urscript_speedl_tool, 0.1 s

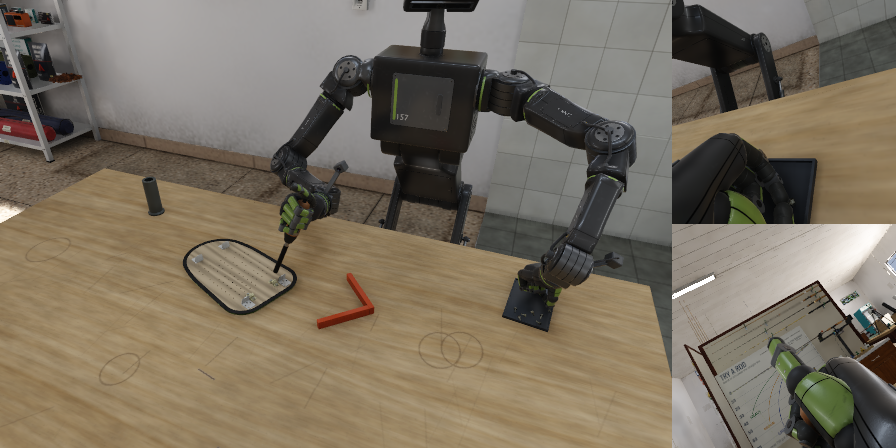R -58 508 798, 25 0 -97, -85 -47 -23, 0, tips 66 95 80, 21 33 69, 6 29 61, -11 27 61, -29 44 74. L 478 728 812, 15 99 2, 8 1 -100, 0, tips 18 -40 105, 19 -54 106, 7 -45 63, -10 -43 56, -22 -42 51. Base. Camera 728, 0 54 84, 100 0 0

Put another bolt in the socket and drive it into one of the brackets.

speedl(in_tool([0.000, 0.000, 0.000, 0.00, 0.00, 0.00]), a=5) # right
rq_move(255) # right
set_thumb([0.000, 0.000, 0.000]) # right
set_index([0.000, 0.000, 0.000]) # right
set_middle([0.000, 0.000, 0.000]) # right
set_ring([0.000, 0.000, 0.000]) # right
set_little([0.000, 0.000, 0.000]) # right
speedl(in_tool([0.004, 0.000, -0.049, 0.00, 0.00, 0.00]), a=5) # left
rq_move(254) # left
set_thumb([0.000, 0.000, 0.000]) # left
set_index([0.000, 0.000, 0.000]) # left
set_middle([0.000, 0.005, 0.009]) # left
set_ring([0.000, 0.000, 0.000]) # left
set_little([0.000, 0.000, 0.000]) # left
set_base([0.000, 0.000, 0.00])
